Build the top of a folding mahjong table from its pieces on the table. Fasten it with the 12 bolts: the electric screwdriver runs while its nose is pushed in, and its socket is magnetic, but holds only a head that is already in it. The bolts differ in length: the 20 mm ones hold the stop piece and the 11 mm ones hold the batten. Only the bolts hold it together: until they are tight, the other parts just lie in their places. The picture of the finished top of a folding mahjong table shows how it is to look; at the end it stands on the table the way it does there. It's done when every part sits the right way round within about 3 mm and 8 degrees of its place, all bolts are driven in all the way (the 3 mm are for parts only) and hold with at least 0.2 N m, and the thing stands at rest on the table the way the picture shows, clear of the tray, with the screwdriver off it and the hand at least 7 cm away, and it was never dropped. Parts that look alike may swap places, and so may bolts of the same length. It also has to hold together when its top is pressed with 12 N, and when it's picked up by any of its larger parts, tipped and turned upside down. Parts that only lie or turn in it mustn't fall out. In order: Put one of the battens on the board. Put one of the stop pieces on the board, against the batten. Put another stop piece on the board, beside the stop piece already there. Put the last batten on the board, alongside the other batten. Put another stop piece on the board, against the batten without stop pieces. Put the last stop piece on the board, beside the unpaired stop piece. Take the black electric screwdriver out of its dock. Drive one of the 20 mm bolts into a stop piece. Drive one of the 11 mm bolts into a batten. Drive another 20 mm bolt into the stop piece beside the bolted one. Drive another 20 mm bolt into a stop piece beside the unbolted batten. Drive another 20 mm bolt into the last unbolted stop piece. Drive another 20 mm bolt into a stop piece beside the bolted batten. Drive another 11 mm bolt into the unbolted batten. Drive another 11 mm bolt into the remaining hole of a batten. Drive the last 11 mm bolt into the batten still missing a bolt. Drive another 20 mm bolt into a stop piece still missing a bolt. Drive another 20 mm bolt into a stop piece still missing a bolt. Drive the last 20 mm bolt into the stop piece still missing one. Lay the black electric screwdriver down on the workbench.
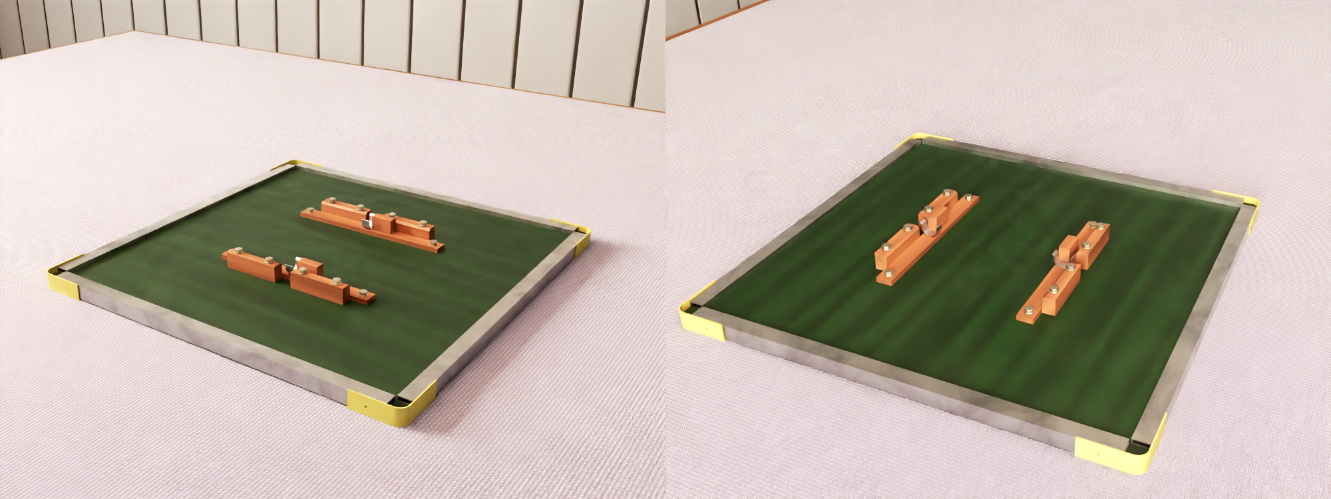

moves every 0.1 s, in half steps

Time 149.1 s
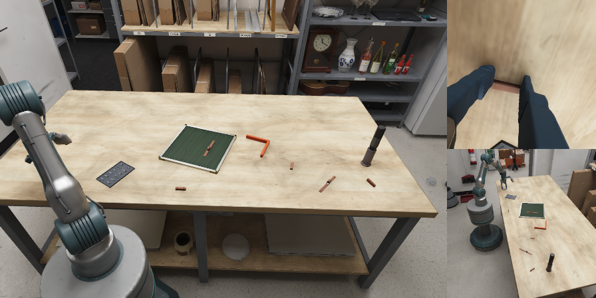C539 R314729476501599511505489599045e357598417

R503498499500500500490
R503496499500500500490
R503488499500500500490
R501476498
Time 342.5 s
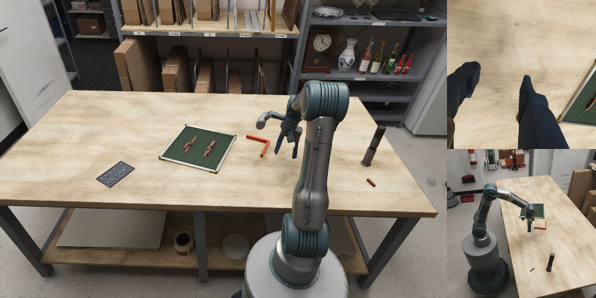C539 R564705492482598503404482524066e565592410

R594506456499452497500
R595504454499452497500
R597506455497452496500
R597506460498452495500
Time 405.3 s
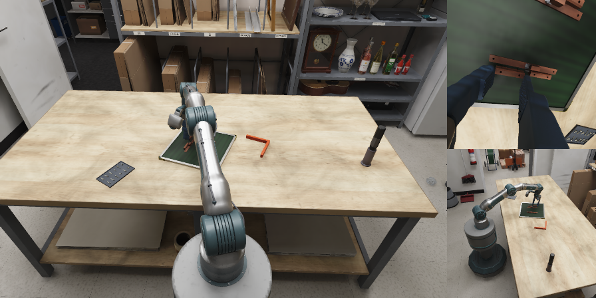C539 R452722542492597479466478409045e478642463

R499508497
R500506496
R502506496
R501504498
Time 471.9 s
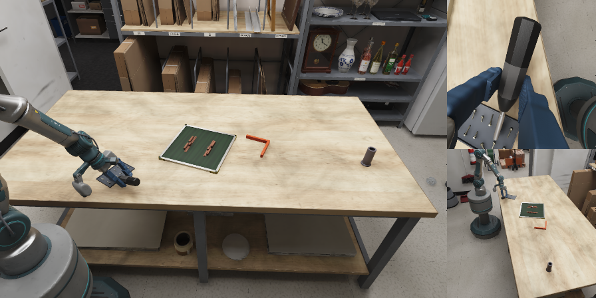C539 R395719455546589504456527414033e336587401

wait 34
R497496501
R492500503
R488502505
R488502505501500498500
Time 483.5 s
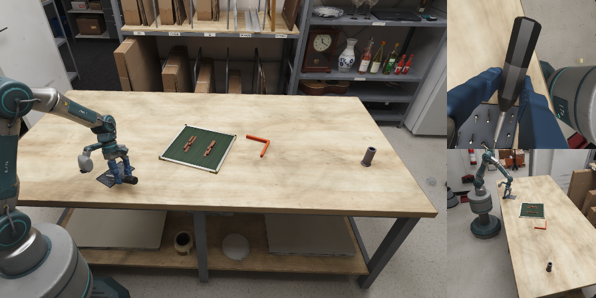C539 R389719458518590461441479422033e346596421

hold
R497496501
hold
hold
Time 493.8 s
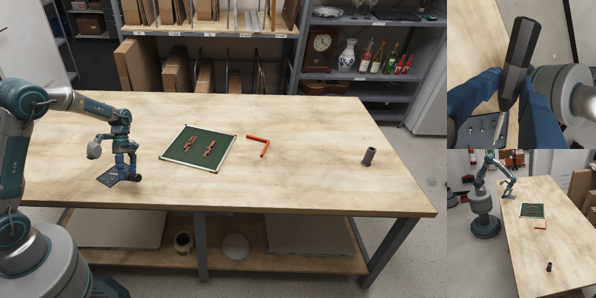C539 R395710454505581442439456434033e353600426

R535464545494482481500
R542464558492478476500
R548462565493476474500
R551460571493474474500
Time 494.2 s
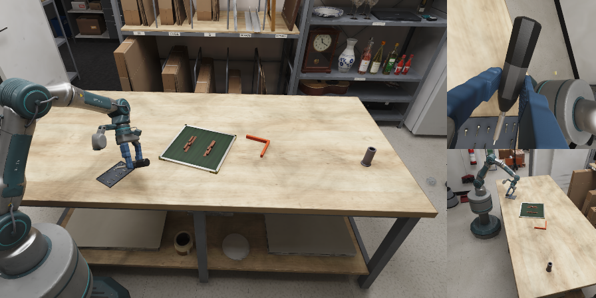C539 R404703466525576440443462428033e351603432

R557460574494474472500
R559462577494474472500
R562462581497476471500
R565466585497476471500
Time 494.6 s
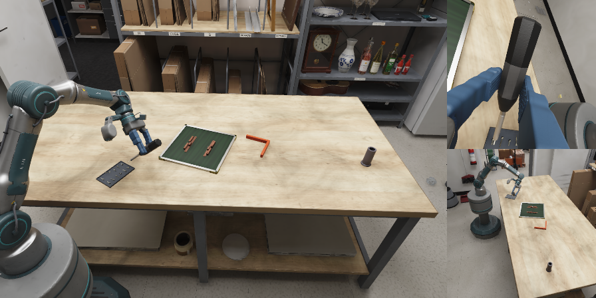C539 R417695483549566443450469420033e351609441

R565468585498478474500
R564470586498478474500
R565470585498478472500
R561472583498478472500
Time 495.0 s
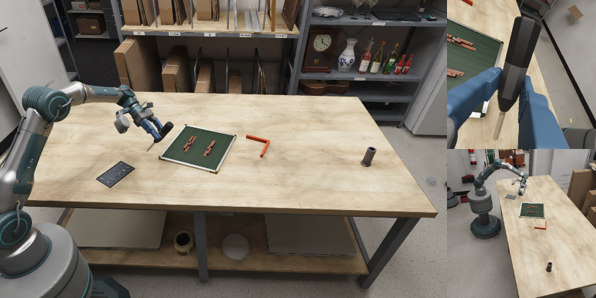C539 R431690501568554451457475413033e353619450

R561472583500478473500
R561472583501478471500
R561472583502478470500
R559476582503478468500
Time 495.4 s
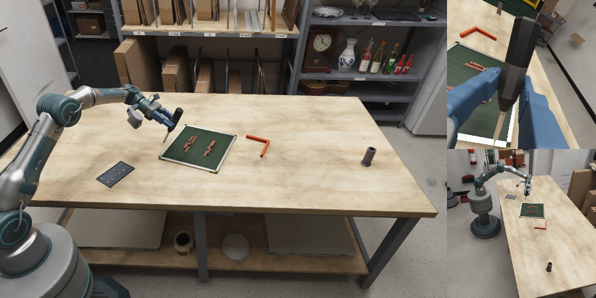C539 R444685518583539462466483408033e356630458

R556478580503478468500
R550480573504478466500
R544482563504478466500
R533486553506478467500
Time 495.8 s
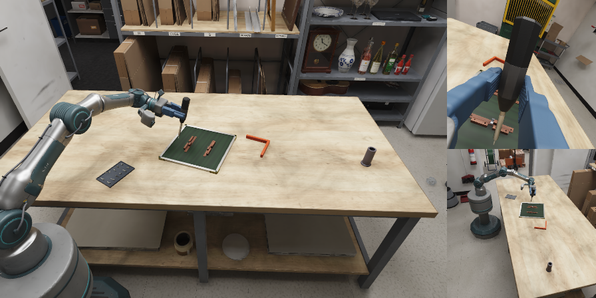C539 R455682534595519475477491403033e359642465

R525488544507480470500
R518492536505482473500
R518498527504486479500
R516506522503492486500
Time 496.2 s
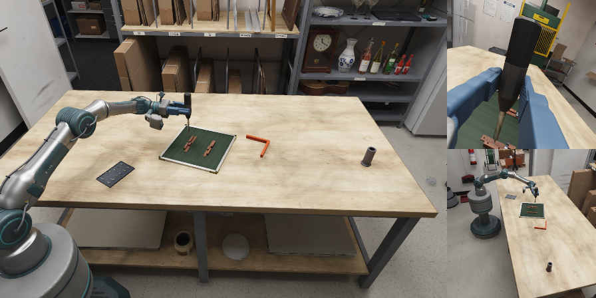C539 R459681543599502488488498401033e361649467

R513510514503496490500
R506514505
R501510498
hold
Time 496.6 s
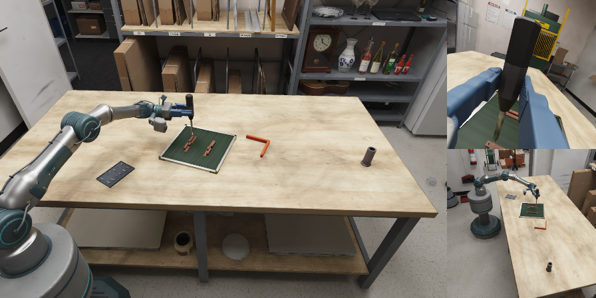C539 R461684545599498490489499401033e362654468

hold
hold
hold
hold
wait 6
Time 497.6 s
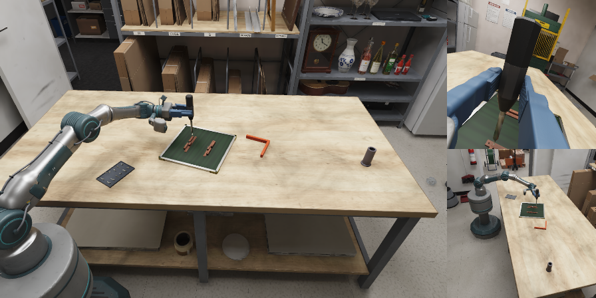C539 R461685545599498490489499401033e362654468

hold
hold
hold
hold
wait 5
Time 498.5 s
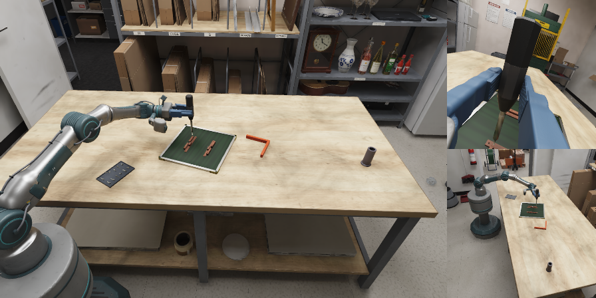C539 R461685545599498490489499401033e362654468

hold
hold
hold
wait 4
R497496496
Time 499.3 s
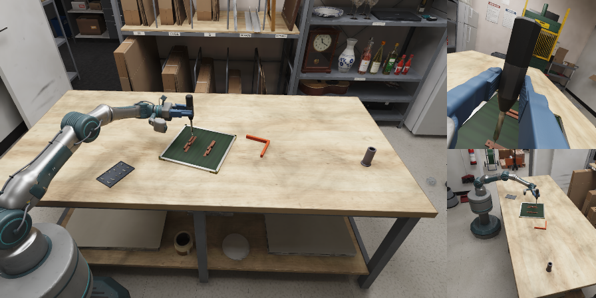C539 R461685545599498490489499401033e362654468

R495502493
R494506490
R496506491
R498506495
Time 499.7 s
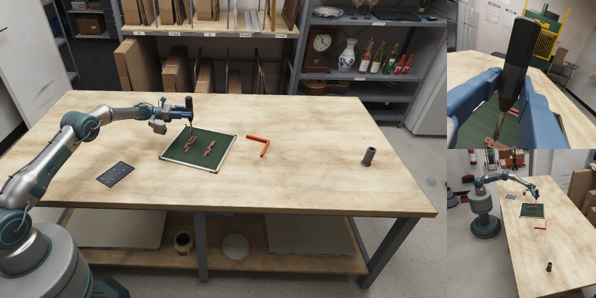C539 R461687544599498490490499401033e362653468

R499506497
R497504496
R497498496
hold
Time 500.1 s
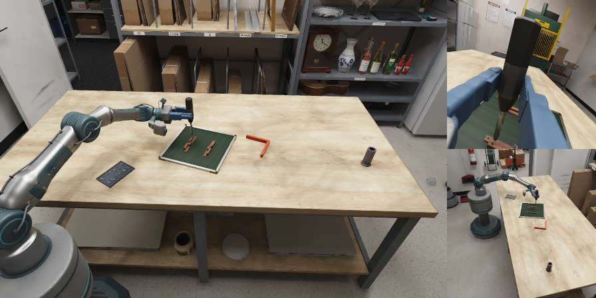C539 R461688544599498490490500401033e362654468

hold
hold
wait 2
R499500497
hold
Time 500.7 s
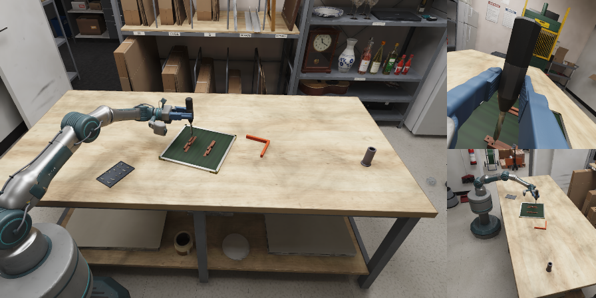C539 R461688544599498490490500401033e362654468

hold
hold
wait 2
R496500498
R496498498
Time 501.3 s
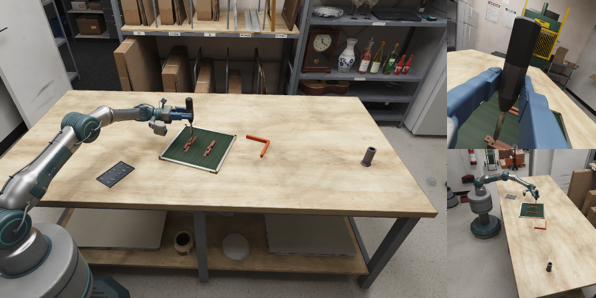C539 R461688544599498490490500401033e362654468

R498492499
R500490500
R501488503
R501486503
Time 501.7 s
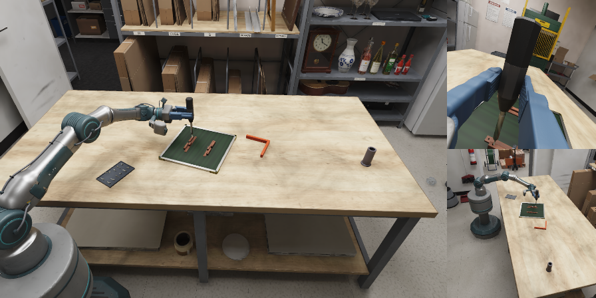C539 R461688544599498489489499401033e362655469

hold
hold
hold
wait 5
R495494497
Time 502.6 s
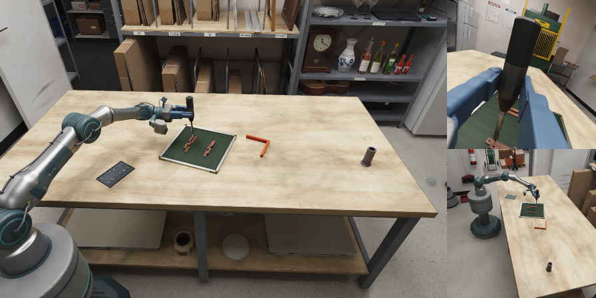C539 R462687545599498490490499401033e362655469

hold
hold
hold
hold
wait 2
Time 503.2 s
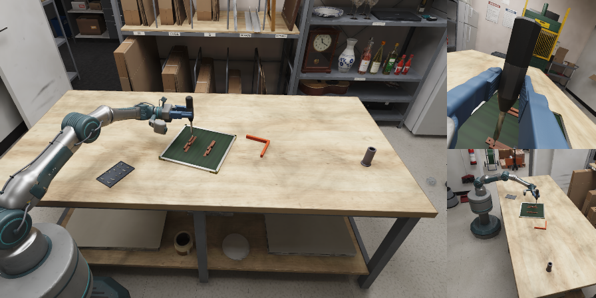C539 R461687545599498490490499401033e362655469

hold
R497496496
R497498496
R497500496
R497502496
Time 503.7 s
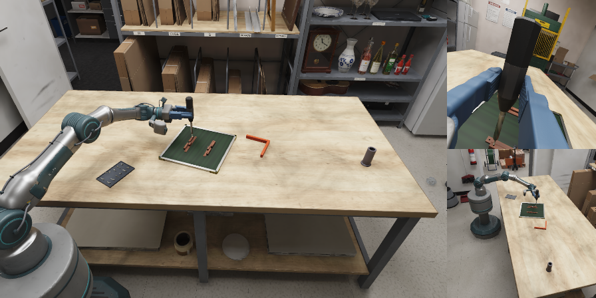C539 R461688545599498490490499401033e362655469

R497504496
R498504495
R498504495
R499502497
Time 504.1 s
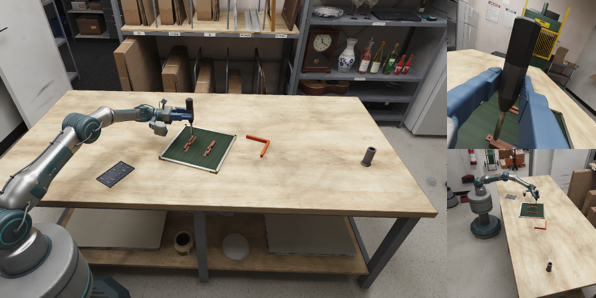C539 R461689544599498490490500401033e362656469

hold
hold
R497494496
hold
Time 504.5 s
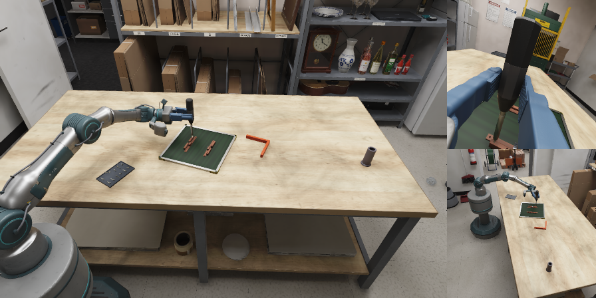C539 R461690544599498490490499401033e362656469

hold
hold
R498498499
R498502499
R499504497
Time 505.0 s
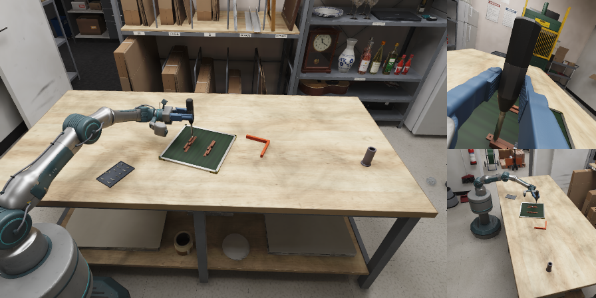C539 R461690545599498489489499401033e362657469

R499502497
R497500496
R497500496
R497504496
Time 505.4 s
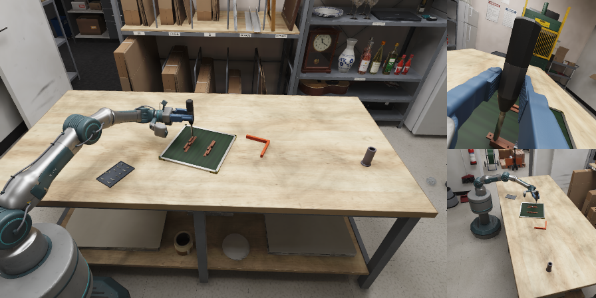C539 R461691545599498490490500401033e362657469

R497508496
hold
R498506499
hold
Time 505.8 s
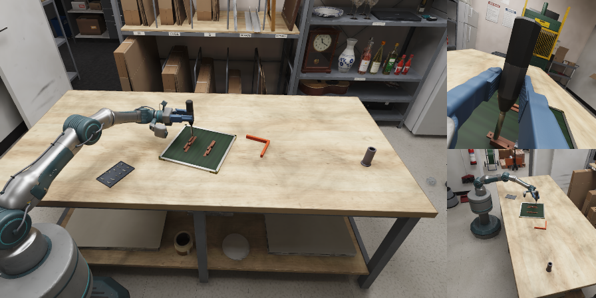C539 R461692545599498490490500401033e363658469

hold
R497504496
hold
R497504496
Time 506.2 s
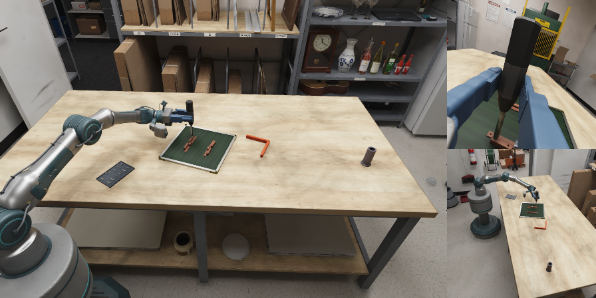C539 R461692544599498490490500401033e362658469

R499506497
hold
hold
hold
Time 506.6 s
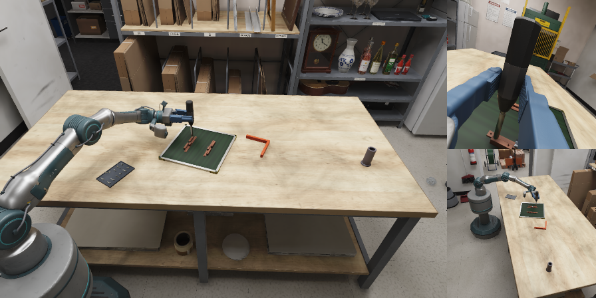C539 R461692544599498490490500401033e363658469

hold
hold
hold
hold
